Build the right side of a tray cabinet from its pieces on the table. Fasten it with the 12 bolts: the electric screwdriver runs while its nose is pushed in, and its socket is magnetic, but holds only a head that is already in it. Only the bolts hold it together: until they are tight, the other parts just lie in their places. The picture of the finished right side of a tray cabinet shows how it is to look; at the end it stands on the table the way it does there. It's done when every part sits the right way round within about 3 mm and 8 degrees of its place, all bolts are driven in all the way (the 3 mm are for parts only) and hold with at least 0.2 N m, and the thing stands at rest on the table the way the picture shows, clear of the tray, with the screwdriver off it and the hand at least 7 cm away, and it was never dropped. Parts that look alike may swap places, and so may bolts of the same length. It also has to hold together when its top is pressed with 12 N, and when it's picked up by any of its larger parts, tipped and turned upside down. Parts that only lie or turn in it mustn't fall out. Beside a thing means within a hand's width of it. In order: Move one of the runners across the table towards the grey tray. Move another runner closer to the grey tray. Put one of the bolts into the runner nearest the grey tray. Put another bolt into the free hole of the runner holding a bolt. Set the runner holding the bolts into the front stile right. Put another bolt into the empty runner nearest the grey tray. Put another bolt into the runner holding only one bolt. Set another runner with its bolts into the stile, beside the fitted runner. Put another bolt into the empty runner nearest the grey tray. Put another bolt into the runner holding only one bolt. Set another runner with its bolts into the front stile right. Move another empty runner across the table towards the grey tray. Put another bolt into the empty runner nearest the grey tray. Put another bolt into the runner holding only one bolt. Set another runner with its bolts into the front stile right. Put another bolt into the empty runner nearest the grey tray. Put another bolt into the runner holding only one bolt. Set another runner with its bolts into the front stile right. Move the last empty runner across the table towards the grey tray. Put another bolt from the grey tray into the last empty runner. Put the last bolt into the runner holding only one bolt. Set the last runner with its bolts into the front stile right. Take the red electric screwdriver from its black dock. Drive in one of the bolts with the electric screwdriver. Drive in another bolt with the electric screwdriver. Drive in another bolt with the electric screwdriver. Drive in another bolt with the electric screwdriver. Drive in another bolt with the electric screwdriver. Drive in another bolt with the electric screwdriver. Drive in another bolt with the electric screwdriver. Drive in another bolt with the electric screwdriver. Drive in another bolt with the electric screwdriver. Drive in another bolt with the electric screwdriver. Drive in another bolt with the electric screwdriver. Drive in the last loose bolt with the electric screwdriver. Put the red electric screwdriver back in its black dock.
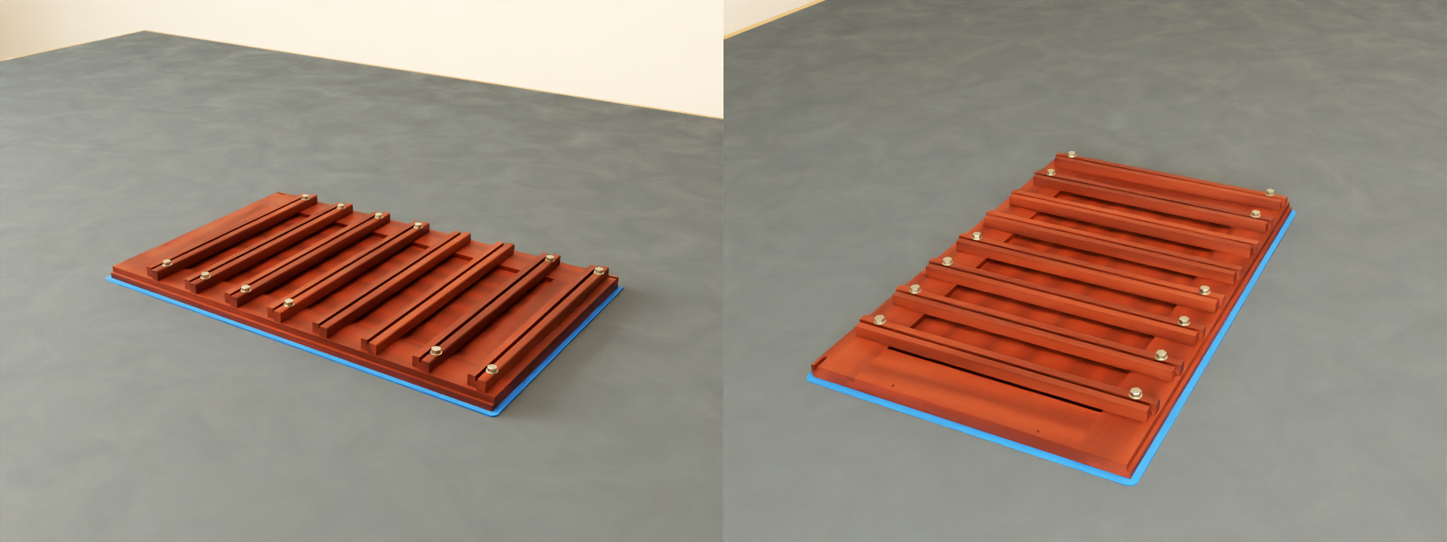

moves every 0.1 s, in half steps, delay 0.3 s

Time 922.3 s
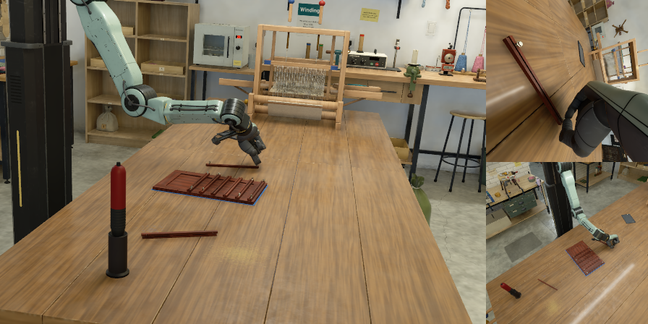C516 R524641724554584504493500600000t523547628i525567630m508553582r486550572e419593722

hold
hold
hold
hold
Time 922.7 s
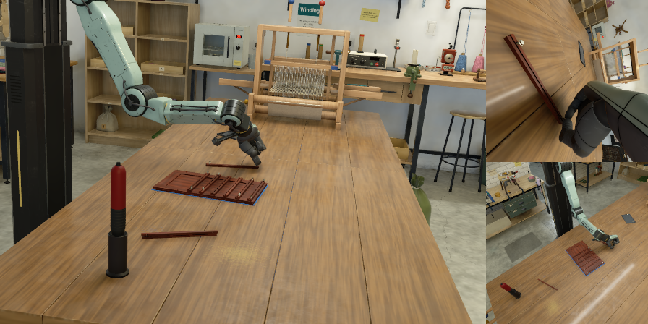C516 R524642724554584504493500600000t523547628i525567630m508553582r486550572e419593722

hold
R500500500500500497500
R497500500500500489500
R494500500500500480500
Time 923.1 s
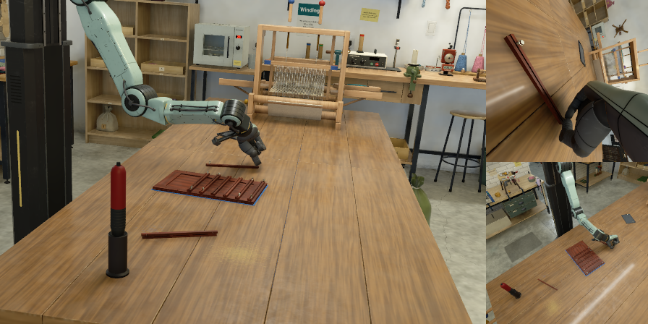C516 R524642724554584504493500600000t523547628i525567630m508553582r486550572e419593722

R494500500501500477500
R496500501502500476500
R496502501502500473500
R494502500502500470500
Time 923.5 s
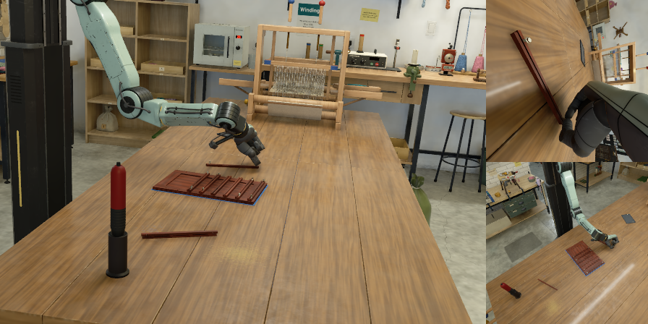C516 R524641724564577504493500600000t523547628i525567630m508553582r486550572e413596723

R493502498501500469500
R494502500501500469500
R494502500502500470500
R496504498502500473500
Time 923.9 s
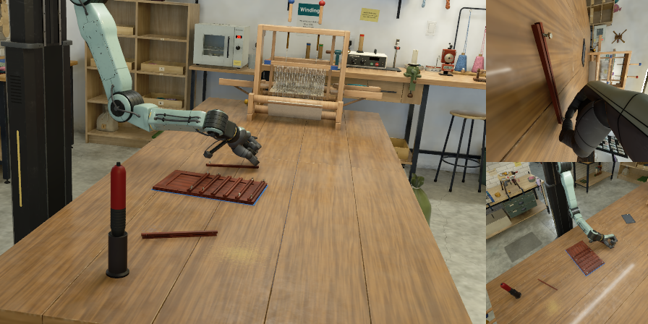C516 R523641724577563506493500600000t523547628i525567630m508553582r486550572e407599725

R497504500502500482500
R499502501500500492500
R499502501499500496500
hold
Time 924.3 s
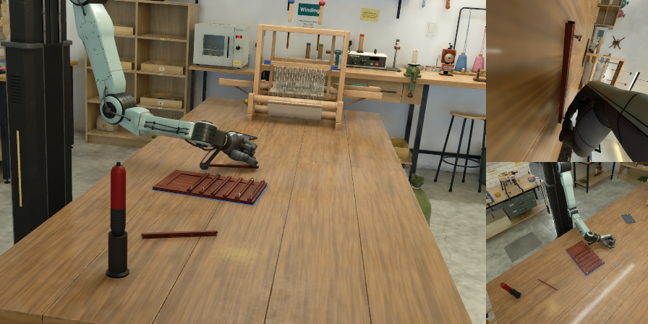C516 R523641724589545506493500600000t523547628i525567630m508553582r486550572e399601727

hold
hold
hold
hold
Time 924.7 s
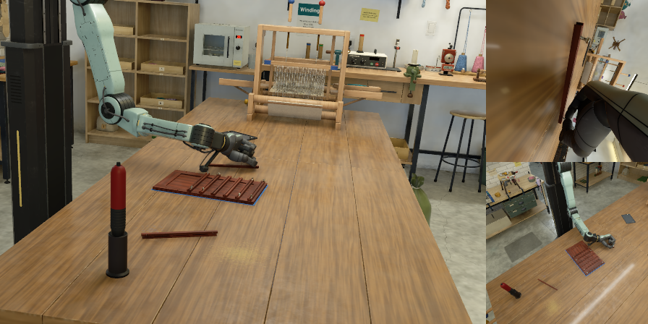C516 R523641724590543506493500600000t522547628i525567630m508553582r486550572e399602727

Rt500501500i500499500
Rt500499500i500501500
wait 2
Rt500497500i500502500m500500501r500500501
Rt500497500i500503500m500499504r500499504
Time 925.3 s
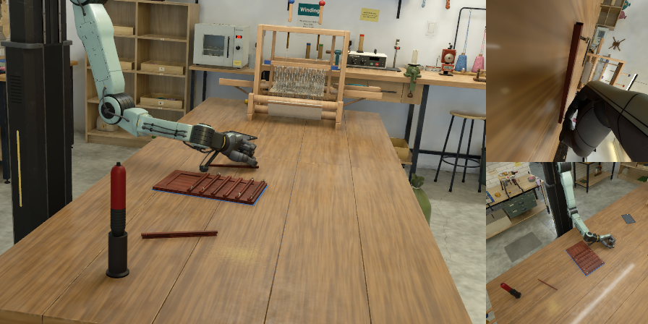C516 R523641724590543506493500600000t522547628i525567630m508553582r486550572e399602727

Rt500497500r500499505
Rm500499504r500499505
Rm500501504
Rr500500502
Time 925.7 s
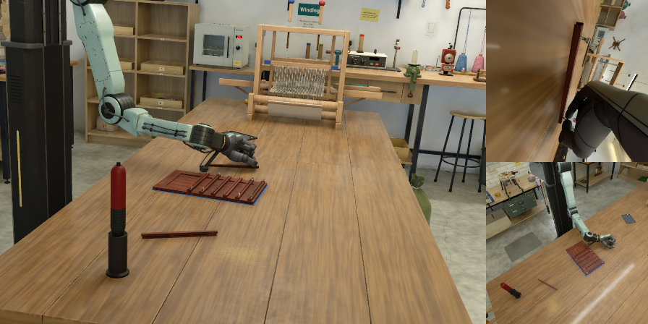C516 R523641724590543506493500600000t522544628i525570630m508552584r486549575e399602727

hold
Rm500500501r500500501
hold
hold
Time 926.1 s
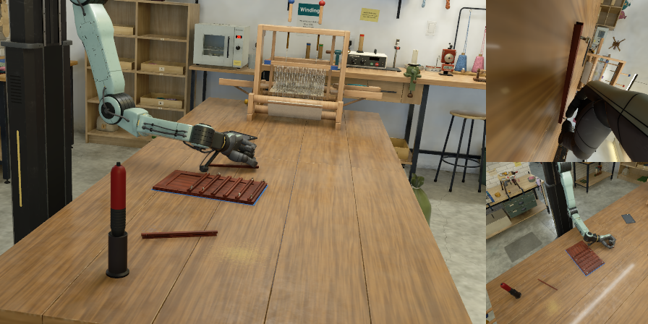C516 R523641724590543506493500600000t522543628i525571630m508552588r486548579e399602727

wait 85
R500498500
R500490500e501490499
R500474500e501474499
R500458500e501458499
R500450500e501448499
R500450500e501444499
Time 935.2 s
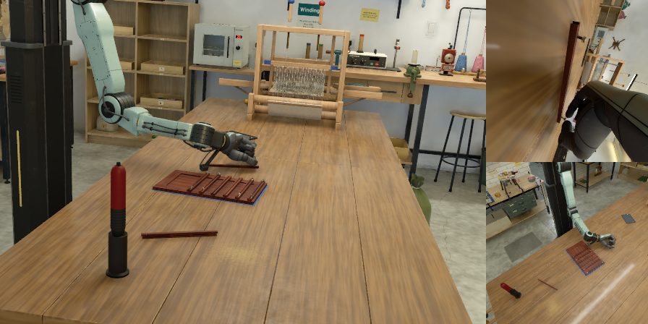C516 R523639724590543506493500600000t522542628i525571630m508552589r486548580e399601727

R500454500e500446500
R500464500e500456500
R500480500
hold
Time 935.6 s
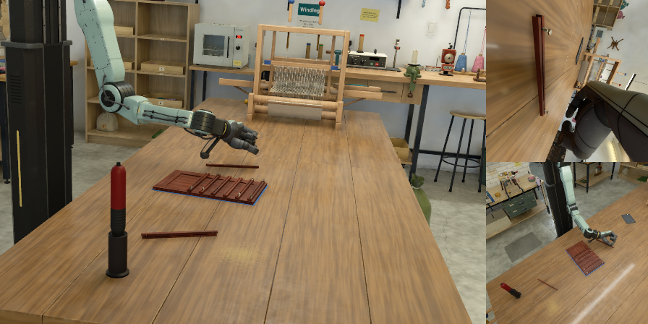C516 R523629724590543506493500600000t522542628i525571630m508552589r486548580e399591727

hold
hold
hold
hold
